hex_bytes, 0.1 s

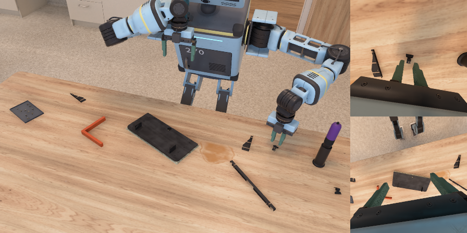R 23 622 1128, 0 100 0, 95 0 -30, 110. L 440 893 905, 1 100 0, 77 0 -64, 24. Base. Camera 942, 1 65 76, 100 -1 0

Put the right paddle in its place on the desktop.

800800800800800800000805801804800800800C88800800800
